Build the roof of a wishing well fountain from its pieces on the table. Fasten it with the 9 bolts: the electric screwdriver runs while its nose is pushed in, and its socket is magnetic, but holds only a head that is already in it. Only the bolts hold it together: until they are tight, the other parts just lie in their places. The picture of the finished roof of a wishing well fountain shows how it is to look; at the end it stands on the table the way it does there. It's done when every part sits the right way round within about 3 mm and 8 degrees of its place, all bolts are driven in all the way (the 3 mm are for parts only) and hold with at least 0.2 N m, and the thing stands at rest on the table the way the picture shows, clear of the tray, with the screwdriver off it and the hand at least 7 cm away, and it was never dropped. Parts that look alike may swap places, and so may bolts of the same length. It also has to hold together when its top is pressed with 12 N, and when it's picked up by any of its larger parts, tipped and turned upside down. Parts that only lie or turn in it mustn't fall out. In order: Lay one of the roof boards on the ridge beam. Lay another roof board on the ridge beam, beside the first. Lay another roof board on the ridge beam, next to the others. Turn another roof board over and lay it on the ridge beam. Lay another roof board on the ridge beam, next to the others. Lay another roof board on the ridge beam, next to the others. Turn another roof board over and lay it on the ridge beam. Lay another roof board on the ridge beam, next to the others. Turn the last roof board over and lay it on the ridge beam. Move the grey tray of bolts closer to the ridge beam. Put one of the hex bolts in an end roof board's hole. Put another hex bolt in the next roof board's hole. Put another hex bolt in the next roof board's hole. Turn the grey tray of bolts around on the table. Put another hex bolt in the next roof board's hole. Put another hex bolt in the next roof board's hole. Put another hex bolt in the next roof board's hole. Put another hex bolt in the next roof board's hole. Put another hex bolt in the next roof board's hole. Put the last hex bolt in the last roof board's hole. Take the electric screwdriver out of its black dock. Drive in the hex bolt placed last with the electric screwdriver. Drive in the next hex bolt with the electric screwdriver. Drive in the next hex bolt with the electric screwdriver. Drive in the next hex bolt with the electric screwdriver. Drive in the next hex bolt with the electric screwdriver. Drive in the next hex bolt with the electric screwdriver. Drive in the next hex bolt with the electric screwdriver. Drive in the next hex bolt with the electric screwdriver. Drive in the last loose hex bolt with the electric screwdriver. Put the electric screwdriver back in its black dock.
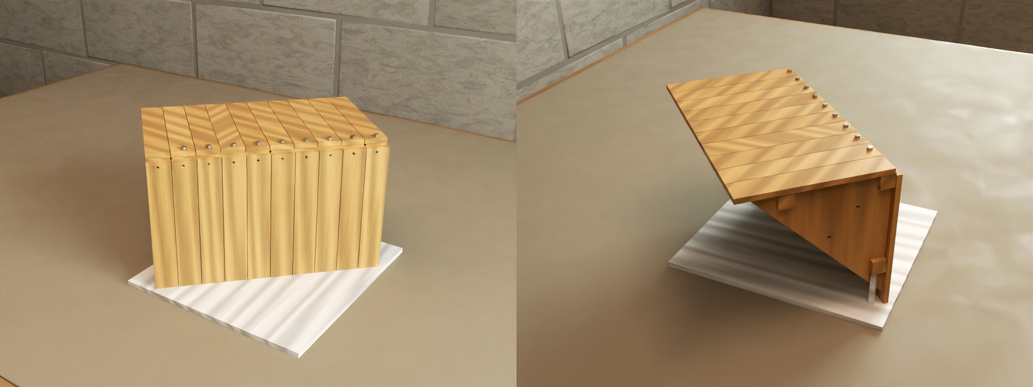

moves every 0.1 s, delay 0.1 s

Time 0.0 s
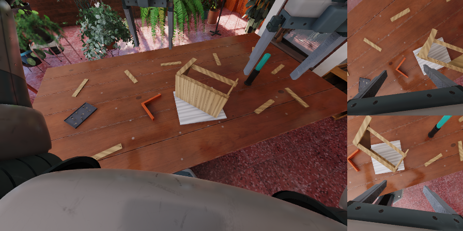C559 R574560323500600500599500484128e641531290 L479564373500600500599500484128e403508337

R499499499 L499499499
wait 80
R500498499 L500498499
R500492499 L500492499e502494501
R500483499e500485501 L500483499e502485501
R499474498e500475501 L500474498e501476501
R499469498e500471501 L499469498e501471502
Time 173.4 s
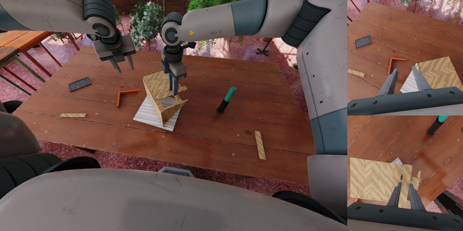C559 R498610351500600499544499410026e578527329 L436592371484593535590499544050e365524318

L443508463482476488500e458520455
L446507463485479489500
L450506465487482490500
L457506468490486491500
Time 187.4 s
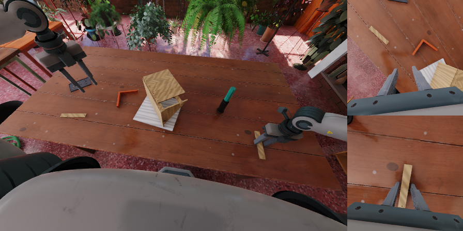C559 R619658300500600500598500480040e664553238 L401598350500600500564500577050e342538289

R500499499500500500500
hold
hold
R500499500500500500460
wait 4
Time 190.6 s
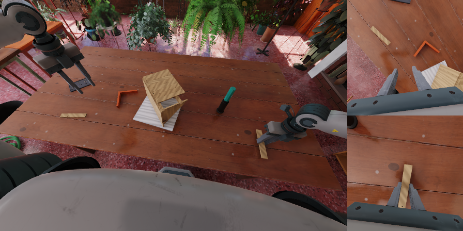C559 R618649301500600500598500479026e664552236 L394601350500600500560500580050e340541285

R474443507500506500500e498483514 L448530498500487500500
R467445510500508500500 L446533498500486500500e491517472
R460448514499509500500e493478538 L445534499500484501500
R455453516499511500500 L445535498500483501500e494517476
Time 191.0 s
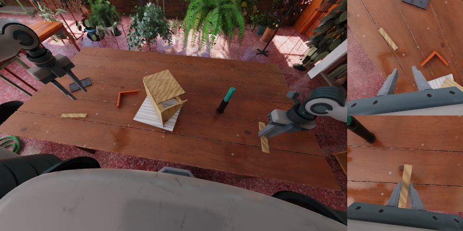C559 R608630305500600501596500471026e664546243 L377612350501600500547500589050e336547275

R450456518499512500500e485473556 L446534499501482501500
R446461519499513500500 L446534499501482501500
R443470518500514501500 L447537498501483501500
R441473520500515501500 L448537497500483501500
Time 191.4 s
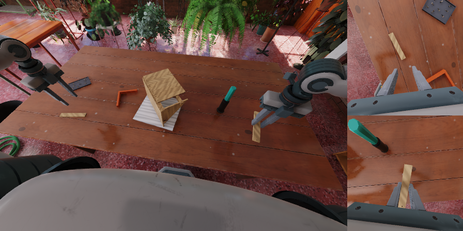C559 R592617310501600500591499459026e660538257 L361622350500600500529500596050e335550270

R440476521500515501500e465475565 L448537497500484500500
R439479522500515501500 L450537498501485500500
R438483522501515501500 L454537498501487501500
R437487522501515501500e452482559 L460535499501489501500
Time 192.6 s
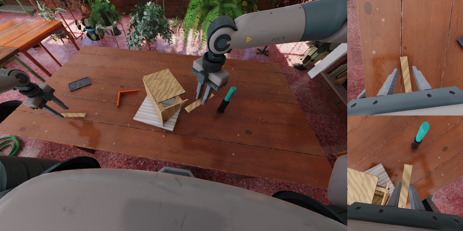C559 R526605336500600499556499417026e607521317 L330651350500600500500500600050e336552270

R440498521501510500500
R446504519501508501500
R455511515501506501500
R468517511501505501500
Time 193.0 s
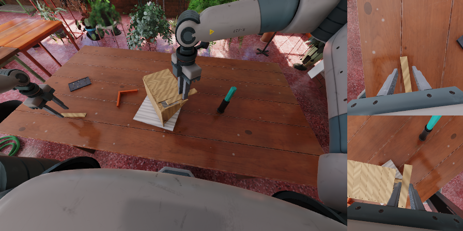C559 R507605343501600500547499412026e588521325 L331651350500600500500500600050e336552269

R481520506
R491517503
R497511501
hold
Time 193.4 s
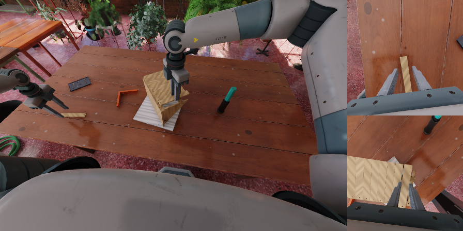C559 R502611345500600500544500410026e583525328 L331651350500600500500500600050e336552269

hold
hold
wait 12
R501501499
R500502499500499500500
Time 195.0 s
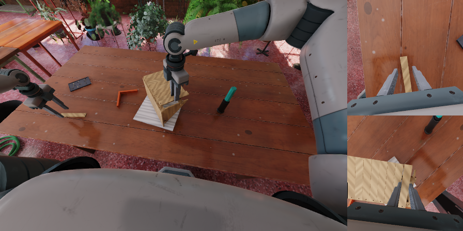C559 R501612345500600500544500410026e583526328 L331651350500600500500500600050e336552269

R500504499
R500504499
R501503499
R501502500
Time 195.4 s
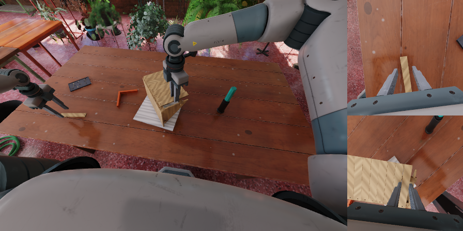C559 R501614345500600500545500411026e582527328 L331651350500600500500500600050e336552269

hold
R500501500
hold
hold
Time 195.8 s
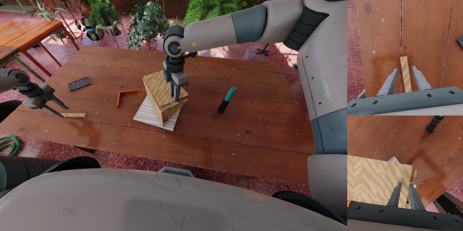C559 R501614346500600500545500411026e582527328 L331651350500600500500500600050e336552269

hold
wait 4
R501499499500500500514
R501499499500500500504
hold
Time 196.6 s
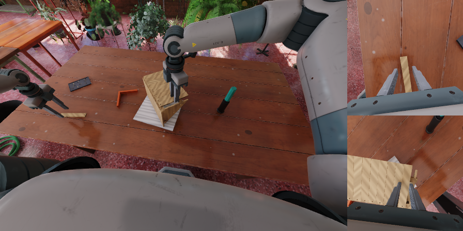C559 R501614346500600500545500411040e582527328 L331651350500600500500500600050e336552269

R501498499
R501496499
R501495499
R501494499500500500514
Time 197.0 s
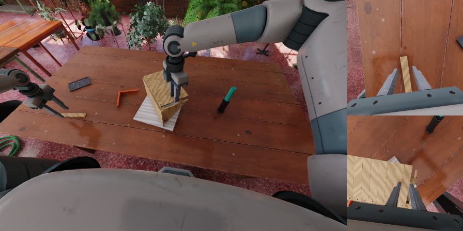C559 R501614346500600500545500411030e582527328 L331651350500600500500500600050e336552269

R501495499
R500495499
hold
hold
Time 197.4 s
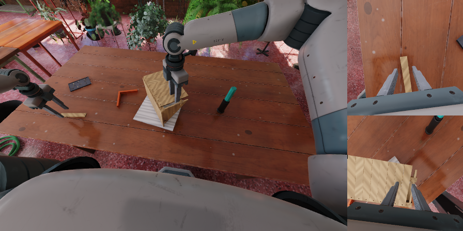C559 R501612346500600500545500411044e582526328 L331651350500600500500500600050e336552269

hold
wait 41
L501502499500500500490
L500510499
L499517499
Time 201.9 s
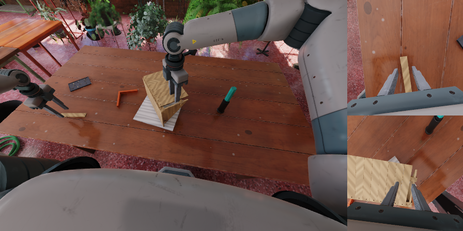C559 R501612346500600500545500411044e582526328 L331652350500600500500500600040e336552270

L499519498
L500515498
L501508498
hold
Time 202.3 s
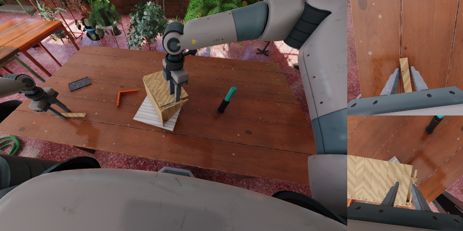C559 R501612346500600500545500411044e582526328 L330658349500600500500500600040e336553272

L501499499
L501499499500500500460
hold
hold
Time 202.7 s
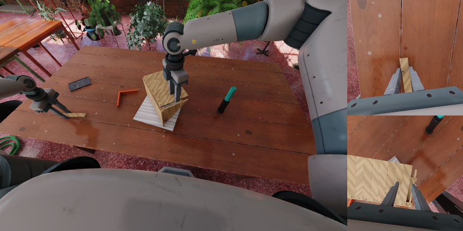C559 R501612346500600500545500411044e582526328 L330658349500600500500500600026e336553273

hold
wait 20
R502496499e499495500 L502496499
R503486500 L506486500
R504476502498503501500 L513475500500502501500
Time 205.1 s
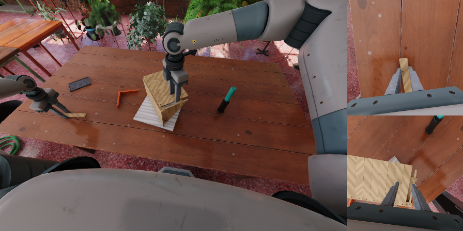C559 R501612346500600500545500411044e582525328 L331658349500600500500500600026e337552272

R505470503491512503500 L524464501500506502500
R505468503484522505500 L534457502500511504500
R504471502477529506500 L542454504500515505500
R503474502474531506506 L546454505501519507500
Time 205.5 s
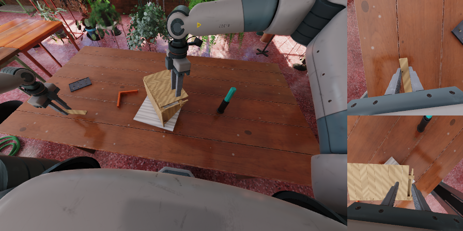C559 R503603347496599488530490405044e585524327 L339647350497600501509499600026e336552269

R503476502472532505500 L548455506501522507500
R502476502472532504500 L550455506502524508500
R501477501471532503500 L552456507503526508500
R500477502470531502500 L553457508504528509500
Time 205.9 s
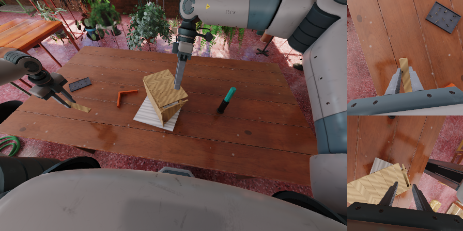C559 R503594348478588458491456411050e588530327 L358630353487599506538499593026e336550270

R500478502469530501500 L553458509504530509500
R500478503468529501500 L554458509505531509500
R500478503467528500500e502520502 L555458509507532509500
R501477504466527500500 L556459509508533508500
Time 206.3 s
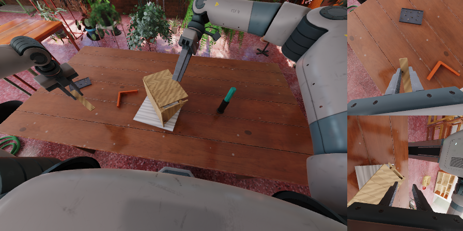C559 R503586349458568440465427442050e590537328 L376616356481596519569500573026e337548276

R500477505465526499500 L557459509509534507500
R501477506464525499500 L557459510510535506500
R500477506463523499500 L558459510511536506500
R501477507463522499500 L559459510512537504500
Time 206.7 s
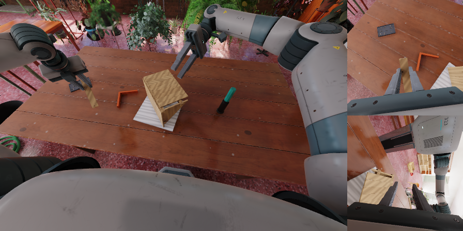C559 R502579352439541432453412490050e593545327 L395602359484592537592500539026e339545282

R501476508462520499500 L560459510513537503500e505488511
R501476509461519500500 L561459509513537501500
R501475510460517500500e516521494 L562459508513537500500
R502475510459516501500 L563460508513537499500e504490508
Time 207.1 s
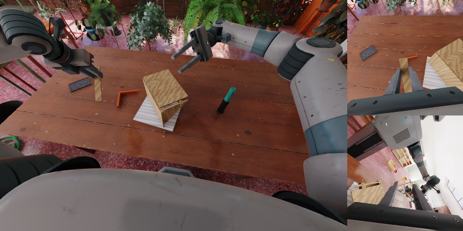C559 R502570355423510437456420540050e598552325 L415588363502584554600500496026e341541285

R502474512459514502500 L565460508513536497500
R502473513459513503500 L565459507513536496500
R502474513458512504500 L566460506512535494500
R502473514458510505500 L566460506511535493500
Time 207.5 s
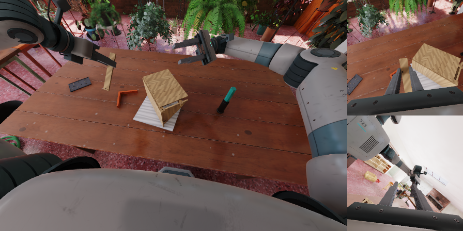C559 R502563359415484450466444576050e604556323 L435576365526577559591501459026e342538288

R503472515460508506500 L565460505510533492500
R502472516463507507500 L565460503509532492500e513487522
R500472514468505507500 L564459502508531491500
R497475511474504507500 L564458502507530491500
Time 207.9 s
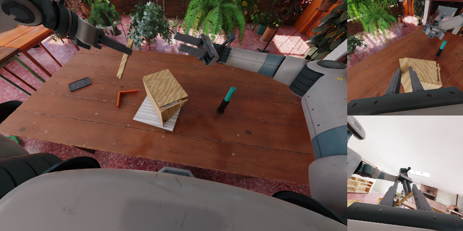C559 R502551366413457475478487597050e613563317 L460561367557566549565500424026e347532296

R493478506484502505500 L564458502506528490500
R491483502 L563460502505526491500
R493489500 L559463501504523491500e530489540
L555465501504520492500
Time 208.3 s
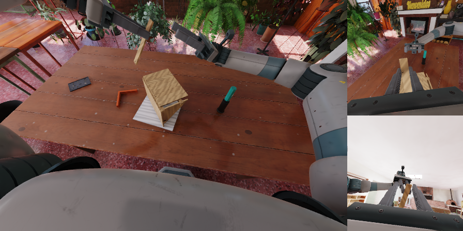C559 R500546368415450483480500598050e613564317 L481547367576557531538500407026e356528309

L548468501503516493500
L541473500502513495500
L532479499501509496500
L523485498501506497500
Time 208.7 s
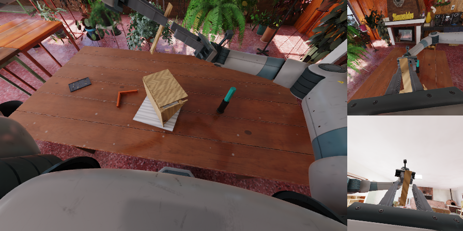C559 R499546368415450483480500598050e613564316 L495538368584551519522500402026e365526319

L513491498
hold
hold
hold
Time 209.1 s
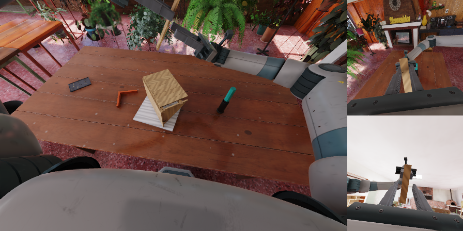C559 R499546367415450483480500598050e613564317 L498536368585549517519500402026e367526321

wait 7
R498497498500500500490
R493494497
R488491496500500499500
R486491496
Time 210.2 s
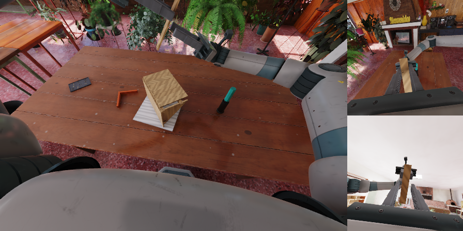C559 R498545367415450483480500598040e612563317 L498537368585549517519500402026e367526321

R488492496
hold
R498497498
hold
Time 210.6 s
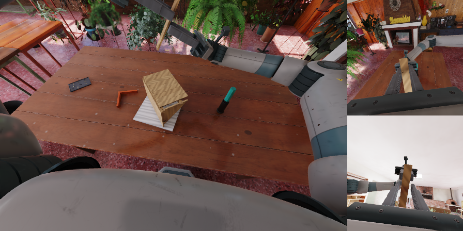C559 R494543367415451483480500598040e611562318 L498536368585549517519500402026e367526321

hold
hold
R501499499500500500460
hold
hold
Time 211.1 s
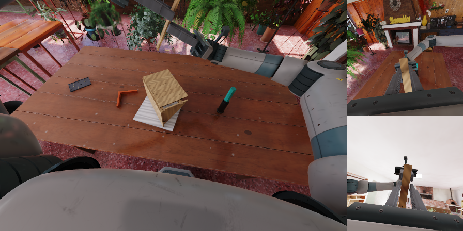C559 R494543367415451483480500598026e611562318 L498536368585549517519500402026e367526321

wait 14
L501499498500501500516
hold
hold
hold
